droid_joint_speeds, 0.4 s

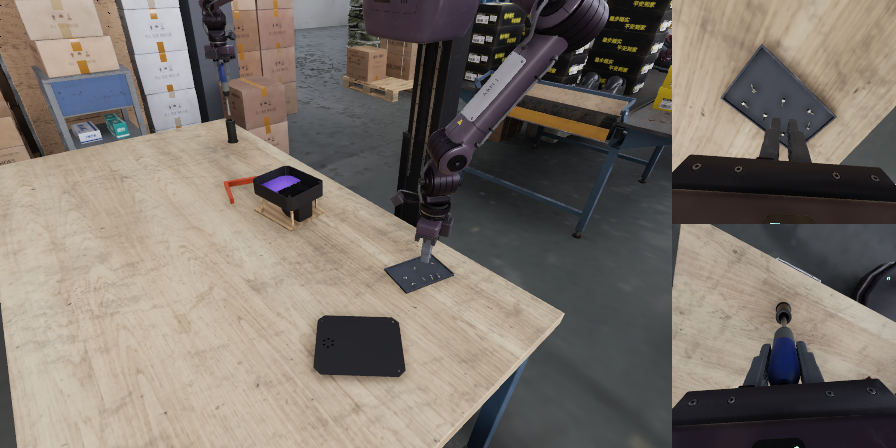R joints 82 79 -115 38 -67 25 -156, 300 -749 1031, 0 0 -100, -50 86 1, 30. L joints 64 60 -125 90 -31 -13 -127, 324 360 816, 0 0 -100, -90 -43 0, 9. Torso joints 922. Base. Camera 962 785 1394, -53 -64 -55, -78 63 1

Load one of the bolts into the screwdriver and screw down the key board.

[0.00, 0.00, 0.00, 0.00, 0.00, 0.00, 0.00, 1.00, -0.07, -0.09, -0.01, -0.11, 0.06, 0.03, -0.06, 0.91, 0.000, 0.000, 0.000, 0.000]
